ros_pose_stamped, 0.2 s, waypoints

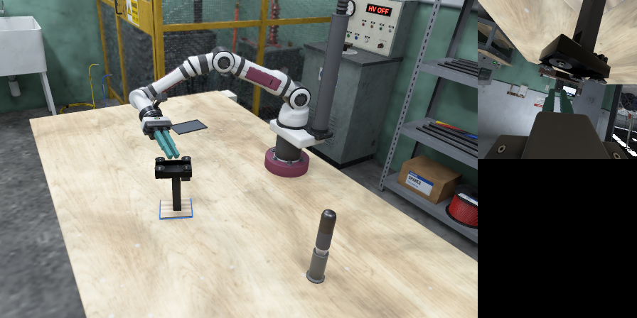R 495 69 213, -3 93 -36, -98 -10 -19, 10. Camera 830 913 728, -48 -72 -50, -85 52 6
pose: {position: {x: 0.4953, y: 0.0690, z: 0.2128}, orientation: {x: -0.647, y: 0.511, z: 0.364, w: 0.433}}
gripper: {position: 0.0100}

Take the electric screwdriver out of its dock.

pose: {position: {x: 0.4782, y: 0.1202, z: 0.2225}, orientation: {x: -0.754, y: 0.426, z: 0.327, w: 0.379}}
gripper: {position: 0.0500}
